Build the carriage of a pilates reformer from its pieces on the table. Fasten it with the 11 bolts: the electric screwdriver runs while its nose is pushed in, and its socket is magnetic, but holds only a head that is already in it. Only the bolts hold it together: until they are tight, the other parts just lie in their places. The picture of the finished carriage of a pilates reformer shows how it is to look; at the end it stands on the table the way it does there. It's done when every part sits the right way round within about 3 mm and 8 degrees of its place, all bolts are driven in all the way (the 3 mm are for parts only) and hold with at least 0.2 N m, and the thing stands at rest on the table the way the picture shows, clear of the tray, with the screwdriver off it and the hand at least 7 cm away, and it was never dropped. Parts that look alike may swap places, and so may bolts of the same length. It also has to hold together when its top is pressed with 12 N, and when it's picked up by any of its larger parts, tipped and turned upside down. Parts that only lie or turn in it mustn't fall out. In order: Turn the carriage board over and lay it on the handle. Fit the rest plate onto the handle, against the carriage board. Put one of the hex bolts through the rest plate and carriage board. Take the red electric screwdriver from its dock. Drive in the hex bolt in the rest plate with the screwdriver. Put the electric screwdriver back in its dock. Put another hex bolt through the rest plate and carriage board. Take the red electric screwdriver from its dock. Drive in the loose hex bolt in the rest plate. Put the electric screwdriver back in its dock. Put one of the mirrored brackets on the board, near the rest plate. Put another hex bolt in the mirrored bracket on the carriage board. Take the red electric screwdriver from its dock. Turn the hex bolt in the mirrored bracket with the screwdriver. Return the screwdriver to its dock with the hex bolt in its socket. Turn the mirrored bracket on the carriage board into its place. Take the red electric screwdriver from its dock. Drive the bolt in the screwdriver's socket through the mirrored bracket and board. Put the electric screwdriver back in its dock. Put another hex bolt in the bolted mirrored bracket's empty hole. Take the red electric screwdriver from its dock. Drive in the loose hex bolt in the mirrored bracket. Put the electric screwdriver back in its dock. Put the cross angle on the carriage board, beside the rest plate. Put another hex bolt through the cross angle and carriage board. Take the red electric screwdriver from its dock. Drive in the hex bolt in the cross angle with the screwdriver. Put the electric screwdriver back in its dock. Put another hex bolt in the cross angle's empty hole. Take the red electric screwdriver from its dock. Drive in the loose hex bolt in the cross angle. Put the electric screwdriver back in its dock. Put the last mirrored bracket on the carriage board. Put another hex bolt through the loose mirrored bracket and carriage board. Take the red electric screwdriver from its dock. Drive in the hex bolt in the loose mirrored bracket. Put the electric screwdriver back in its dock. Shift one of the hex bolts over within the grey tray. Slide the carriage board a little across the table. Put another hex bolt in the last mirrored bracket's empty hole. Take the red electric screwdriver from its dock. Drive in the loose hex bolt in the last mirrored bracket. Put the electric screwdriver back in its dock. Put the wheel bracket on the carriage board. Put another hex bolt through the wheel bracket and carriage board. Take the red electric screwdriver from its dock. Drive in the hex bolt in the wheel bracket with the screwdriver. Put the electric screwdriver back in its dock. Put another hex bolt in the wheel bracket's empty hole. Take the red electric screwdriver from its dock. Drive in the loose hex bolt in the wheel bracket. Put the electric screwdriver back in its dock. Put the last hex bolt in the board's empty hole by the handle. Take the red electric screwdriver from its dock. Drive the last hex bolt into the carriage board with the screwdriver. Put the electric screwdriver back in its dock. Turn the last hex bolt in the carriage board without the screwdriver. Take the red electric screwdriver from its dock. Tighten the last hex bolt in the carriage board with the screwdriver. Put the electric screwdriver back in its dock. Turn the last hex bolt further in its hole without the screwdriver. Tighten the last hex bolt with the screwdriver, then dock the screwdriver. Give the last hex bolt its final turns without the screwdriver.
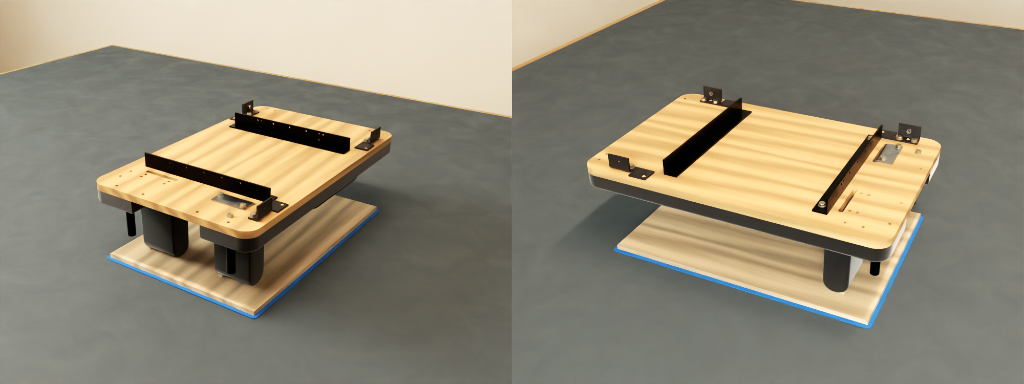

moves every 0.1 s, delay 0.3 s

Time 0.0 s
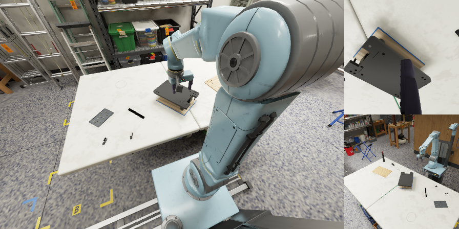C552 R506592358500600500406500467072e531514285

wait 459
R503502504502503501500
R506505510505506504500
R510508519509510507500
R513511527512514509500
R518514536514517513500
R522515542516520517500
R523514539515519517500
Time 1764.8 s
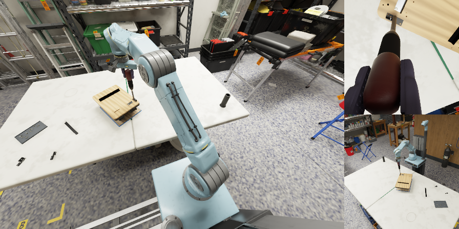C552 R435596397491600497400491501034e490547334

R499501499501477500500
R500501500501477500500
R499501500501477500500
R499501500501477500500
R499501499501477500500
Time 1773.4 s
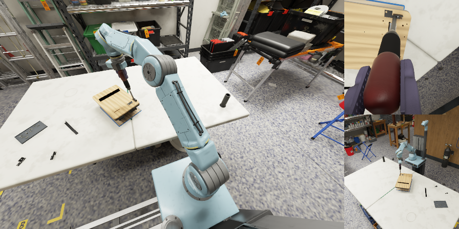C552 R436596395509600498594491466034e491553341

hold
hold
hold
hold
hold
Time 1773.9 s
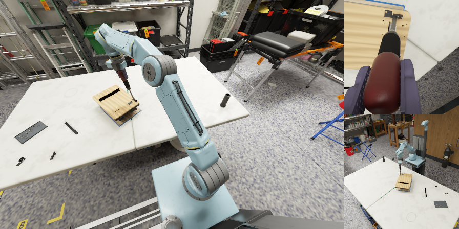C552 R436596395509600499594491466034e491553341

hold
hold
hold
hold
hold
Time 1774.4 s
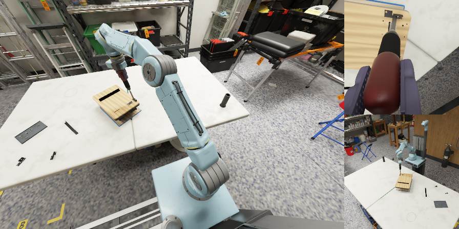C552 R436596395509600499594491466034e491553341

R499501499500503500500
R498501497502520500500
R497501495504538500500
R496500495504546499500
R494501496505548499500
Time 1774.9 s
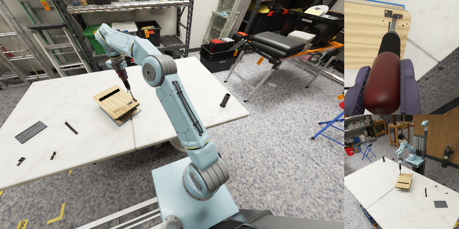C552 R436596395509600499593491464034e491553341

R494502496505547499500
R494502497505547499500
R493503498505548499500
R493502499505547498500
R493502501505548498500
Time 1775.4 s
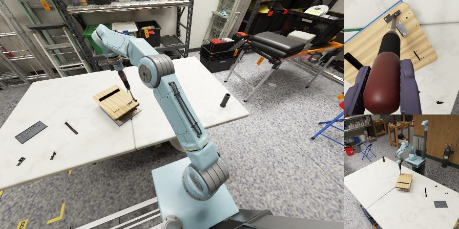C552 R434596392509600499537496407034e488551338

R494502502504548498500
R495502503505547499500
R495502504505548498500
R496502505504548498500
R497502506504548498500
